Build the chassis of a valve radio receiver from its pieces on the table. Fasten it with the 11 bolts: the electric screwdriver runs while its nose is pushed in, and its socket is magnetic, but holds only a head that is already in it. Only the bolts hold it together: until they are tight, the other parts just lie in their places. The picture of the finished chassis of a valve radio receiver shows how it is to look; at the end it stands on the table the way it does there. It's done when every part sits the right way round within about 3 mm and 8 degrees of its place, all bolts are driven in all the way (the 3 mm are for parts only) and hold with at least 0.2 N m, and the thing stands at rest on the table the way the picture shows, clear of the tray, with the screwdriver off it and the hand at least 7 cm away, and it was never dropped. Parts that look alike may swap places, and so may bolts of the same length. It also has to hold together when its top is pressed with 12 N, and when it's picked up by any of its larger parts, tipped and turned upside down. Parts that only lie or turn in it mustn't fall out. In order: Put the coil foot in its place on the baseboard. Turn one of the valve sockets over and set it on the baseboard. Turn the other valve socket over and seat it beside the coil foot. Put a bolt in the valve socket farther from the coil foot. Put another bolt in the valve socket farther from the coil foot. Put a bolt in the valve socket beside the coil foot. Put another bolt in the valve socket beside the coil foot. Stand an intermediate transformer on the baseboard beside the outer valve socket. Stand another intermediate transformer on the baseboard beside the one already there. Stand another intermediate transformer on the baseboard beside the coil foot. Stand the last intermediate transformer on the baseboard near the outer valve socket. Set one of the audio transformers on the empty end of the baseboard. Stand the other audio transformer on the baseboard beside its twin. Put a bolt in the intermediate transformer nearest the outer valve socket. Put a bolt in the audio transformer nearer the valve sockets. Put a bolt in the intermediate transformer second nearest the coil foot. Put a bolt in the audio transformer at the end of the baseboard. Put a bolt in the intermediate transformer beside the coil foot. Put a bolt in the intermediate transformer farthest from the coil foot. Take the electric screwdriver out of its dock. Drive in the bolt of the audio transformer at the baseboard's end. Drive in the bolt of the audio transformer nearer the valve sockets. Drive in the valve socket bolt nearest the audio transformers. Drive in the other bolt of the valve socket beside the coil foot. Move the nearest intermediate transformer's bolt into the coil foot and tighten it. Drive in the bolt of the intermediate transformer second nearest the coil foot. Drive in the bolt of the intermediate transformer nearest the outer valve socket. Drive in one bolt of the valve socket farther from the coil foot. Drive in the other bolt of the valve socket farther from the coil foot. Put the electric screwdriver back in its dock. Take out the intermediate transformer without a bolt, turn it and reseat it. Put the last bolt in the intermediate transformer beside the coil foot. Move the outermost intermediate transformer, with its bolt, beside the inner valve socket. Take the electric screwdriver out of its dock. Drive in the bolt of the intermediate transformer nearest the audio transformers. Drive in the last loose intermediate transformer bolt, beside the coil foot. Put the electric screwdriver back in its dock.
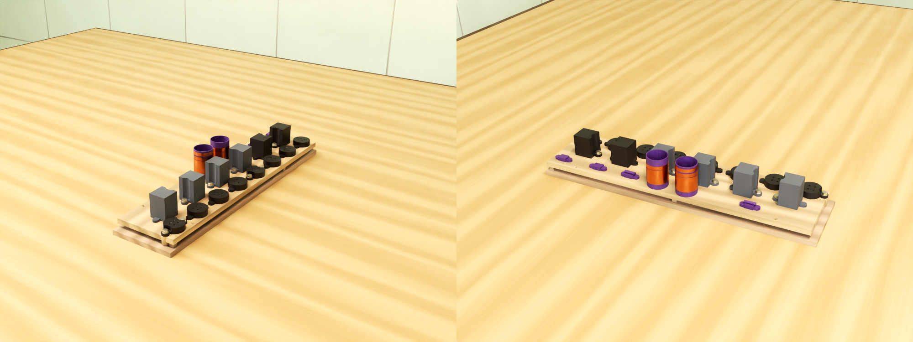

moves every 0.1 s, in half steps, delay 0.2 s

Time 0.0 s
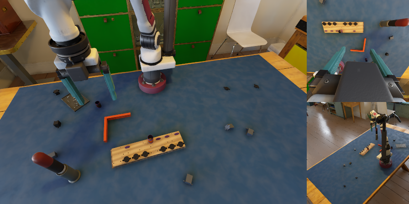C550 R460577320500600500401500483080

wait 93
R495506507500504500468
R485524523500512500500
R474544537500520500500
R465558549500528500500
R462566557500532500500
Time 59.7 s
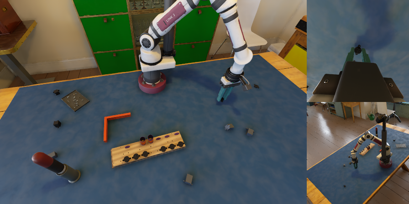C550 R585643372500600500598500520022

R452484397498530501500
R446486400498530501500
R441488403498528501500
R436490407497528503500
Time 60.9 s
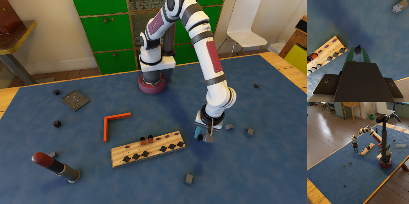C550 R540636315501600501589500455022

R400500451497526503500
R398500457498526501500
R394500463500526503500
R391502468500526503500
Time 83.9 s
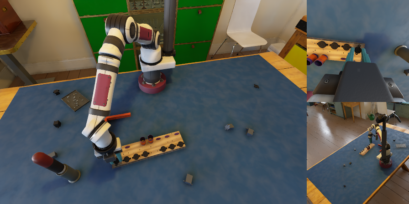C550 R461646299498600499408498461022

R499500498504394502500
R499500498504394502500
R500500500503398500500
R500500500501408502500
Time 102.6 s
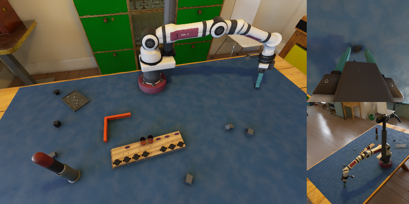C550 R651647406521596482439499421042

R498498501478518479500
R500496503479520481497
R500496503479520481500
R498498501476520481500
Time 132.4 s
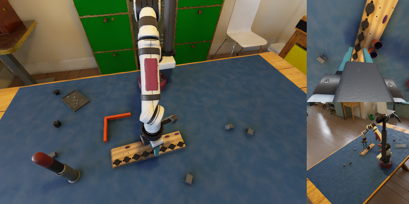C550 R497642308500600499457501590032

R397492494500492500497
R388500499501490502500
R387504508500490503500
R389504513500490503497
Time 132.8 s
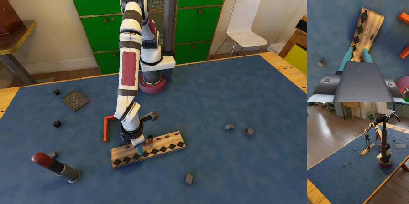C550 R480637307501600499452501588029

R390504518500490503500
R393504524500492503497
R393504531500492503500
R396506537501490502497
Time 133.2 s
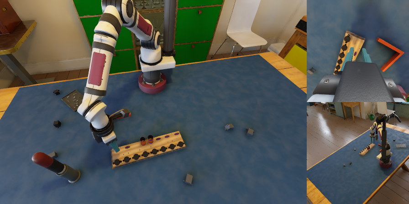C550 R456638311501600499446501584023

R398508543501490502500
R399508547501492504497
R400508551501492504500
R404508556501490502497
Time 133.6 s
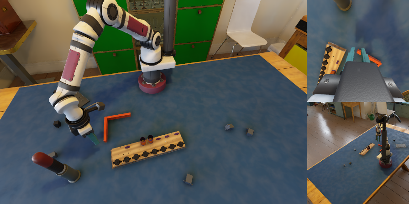C550 R434639319501600499440501580017

R409510562501490502500
R413514567501492502497
R415516570501492502500
R419514572500492503500
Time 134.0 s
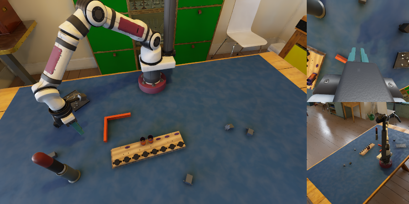C550 R414641331501600499435501576011

R423510576500492503500
R426506579501490502500
R431508583503490503500
R436510589503492503500
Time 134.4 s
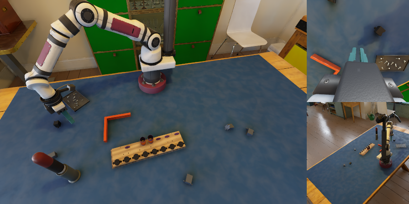C550 R397643347501600499430502572011

R440512591501492502500
R444512593501492502500
R454510582501492502500
R468508565
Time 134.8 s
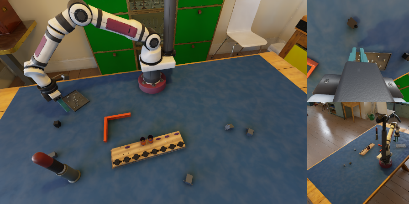C550 R384645366501600499426501567011

R482508544501496502500
hold
R498502504503500500500
hold
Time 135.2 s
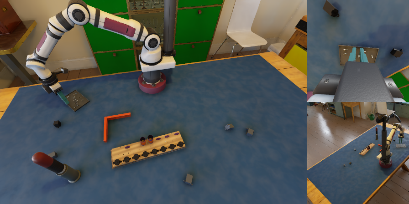C550 R378647378500600499423501564011

hold
hold
hold
hold
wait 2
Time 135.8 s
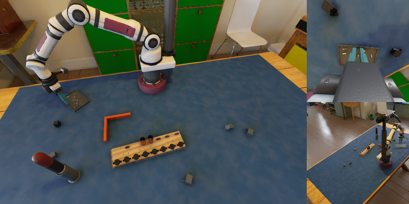C550 R378647379500600500423500564011

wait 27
R504496499497504500500
R513490494492510496500
R522488492488518492500
R530492489486524486500
R535494486483526483500
R537496485482528481500
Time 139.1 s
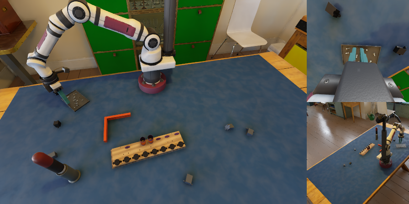C550 R380645378503600495429506570011

R534496485482528481500
R533496483483528483500
R533498483485526481500
R530498483483526480500
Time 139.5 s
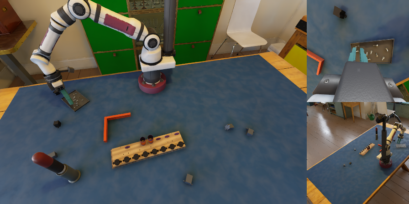C550 R388644374513597481446523581011

R530498483483526480500
R527498483483528480500
R526498484483528480500
R524496482485526479500
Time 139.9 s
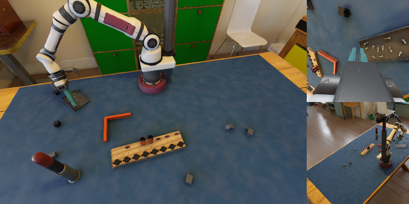C550 R395644370520592466467539586011

R523496484485526479500
R520496486486528480500
R517496486486528480500
R515496487486526480500
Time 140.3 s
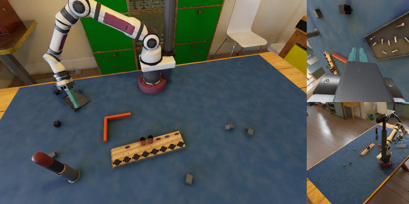C550 R400643367525584451492552585011

R513496487485526479500
R511496488485528479500
R510496490486528480500
R508496491486528480500
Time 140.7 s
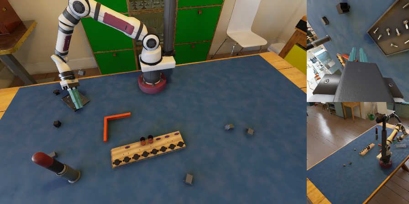C550 R403642364526574438517560578011

R505496491486528480500
R501494492486528480500
R501496494488528482500
R499498496488528482500
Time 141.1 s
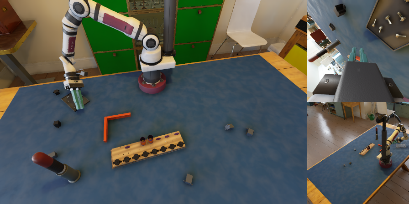C550 R404641362521563426542563566011

R496498498488528479500
R494496499488528479500
R493496501488528482500
R493498504489528483500
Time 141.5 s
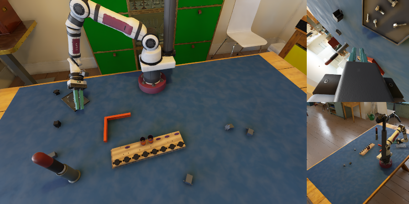C550 R404641361513554417564560549011

R491498505490530482500
R488498507489530480500
R486498509488530482500
R488500510489530483500
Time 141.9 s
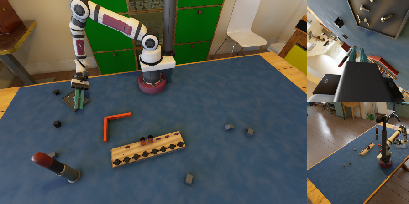C550 R402640362499544410582552525011

R487500513490530482500
R484502516490530482500
R486502517492530484500
R485502520492532484500
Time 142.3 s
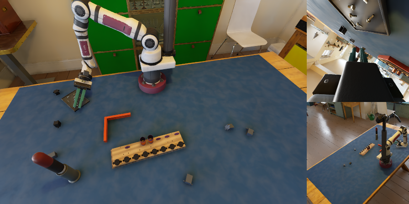C550 R399640364484538409591541502011

R485502523492532484500
R485504523492532484500
R485504526492532484500
R486506530493532485500
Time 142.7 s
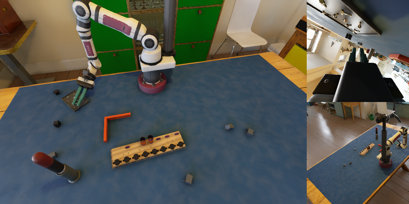C550 R396640368470535412593531480011

R487506531493532485500
R487508531494532484500
R490510535494532484500
R492512538496534485500
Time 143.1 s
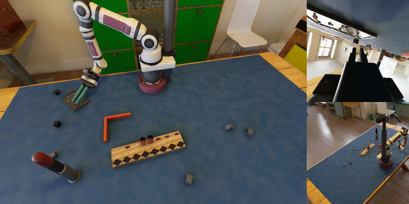C550 R393641375453535419588518457011

R495514538496534485500
R496516539497532487500
R498516535498528488500
R499516527500522490500
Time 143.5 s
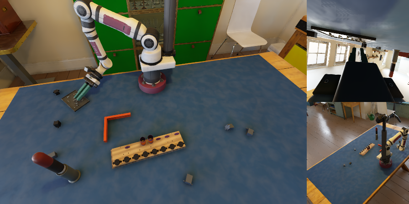C550 R391644383439538431577506436011

R501512517499514493500
R501506507
hold
hold
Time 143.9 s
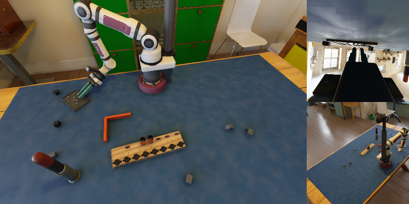C550 R391647389431542441565500424011

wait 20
R499502498
R495504497500498500500
R493506495500494500500
R493508495
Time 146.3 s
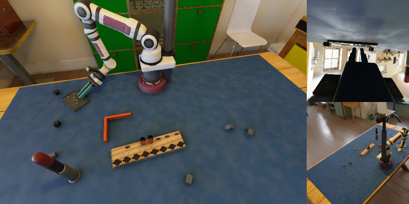C550 R391648389431542441565500424011

R493506495
R492504494
R492504494
R492506494
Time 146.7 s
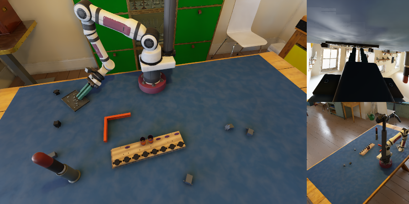C550 R389649388433542439567500426011

R494506492
R494504492
R493504495
hold
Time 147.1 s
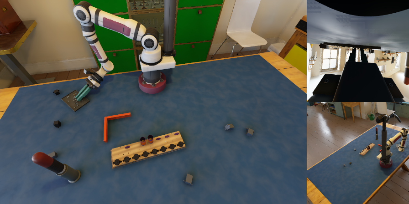C550 R388650386433542439567500426011

R499502498
hold
R499500498500500500489
hold
hold
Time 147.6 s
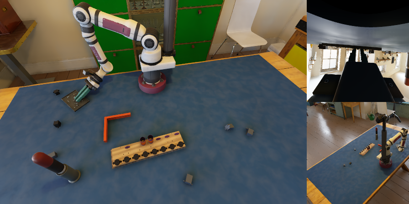C550 R387650385433542439567500426011

hold
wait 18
R500480500
R499452498
R499424496502500499500
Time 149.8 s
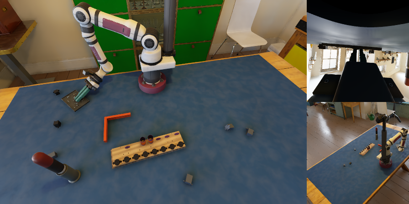C550 R387650385433542439567500426006

R504402492503498497500
R511396485505498496500
R519398479506498495500
R524402472508496494500
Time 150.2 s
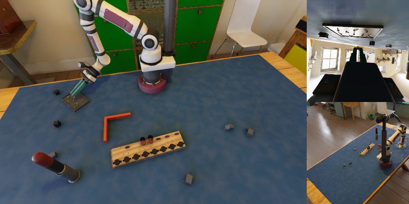C550 R387635384433544440567500426006

R526406466511496491500
R530412457514494489500
R534418454516494484500
R534430456514494486500
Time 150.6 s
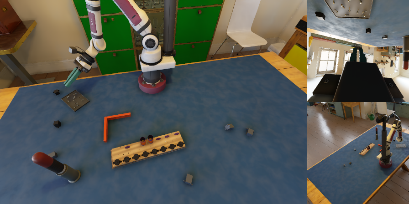C550 R392614379437552442568502427006

R531444462514496489500
R526458466512496490500
R520468471511496491500
R518474475509496492500
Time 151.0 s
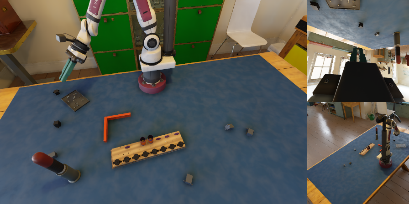C550 R399599370444564447571503429006

R518476475508498491500
R518480475508498491500
R518482475509496492500
R520482473509496492500
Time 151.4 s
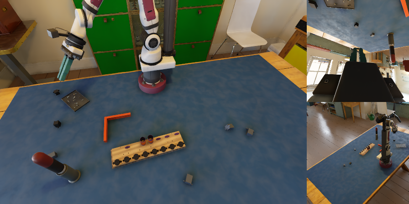C550 R404593364449571451572504431006

R521480469510496490500
R530480457514496486500
R541480446522496482500
R549482437525494480500
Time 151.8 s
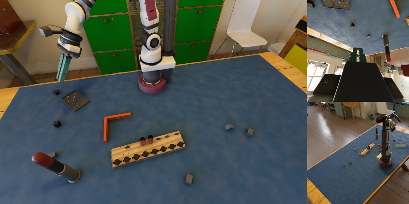C550 R408589358455578456574505433006

R555486429525494477500
R560494422527492476500
R560506419528492474500
R562518418528492474500
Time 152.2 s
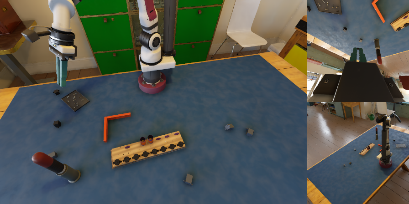C550 R418585345468590470577506437006

R563528417527492476500
R563540417525492477500
R561552416522492477500
R559564420521492478500
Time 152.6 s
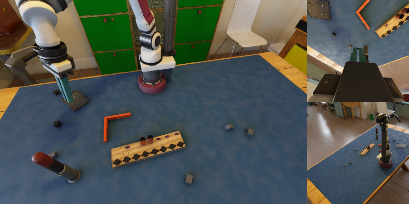C550 R431588328486598490581506442006

R557572427519494479500
R552576434516494482500
R547582441513494484500
R543588449511496488500
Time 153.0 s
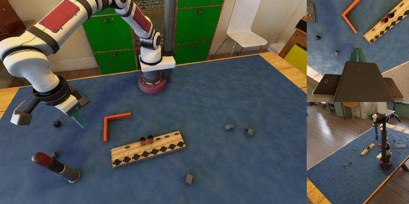C550 R444602309502600509584503447006

R538594458510498490500
R530600467507498489500
R524604475504496492500
R516598484502498496500
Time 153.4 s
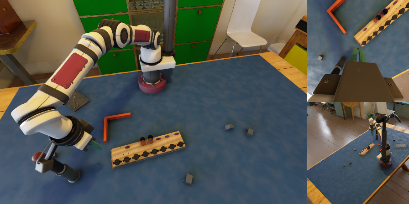C550 R452618300509598518586502448006

R507586489500500497500
R502568493
R500550497
R500528500
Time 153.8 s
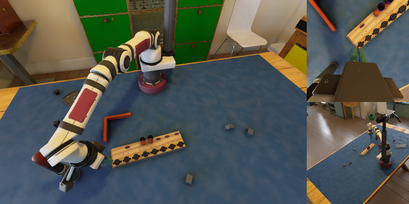C550 R456640297512597521586500449006

hold
R500502500
hold
hold
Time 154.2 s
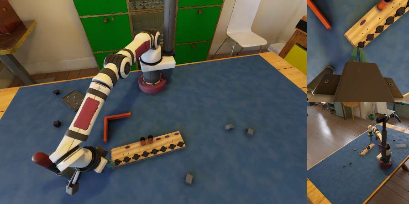C550 R456645297512597520586500449006

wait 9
R501502502
hold
R500502500
hold
R500502500
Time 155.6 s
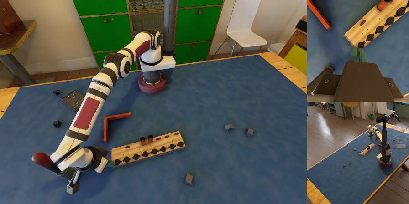C550 R456645297513597520586499449006

hold
hold
R500502500
hold
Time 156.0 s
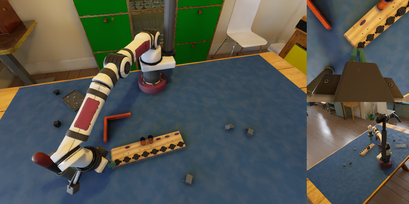C550 R456646297513597520586499449006

R500504500
R500506500
hold
hold
hold
R500508500
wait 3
R501504502
R501500502
hold
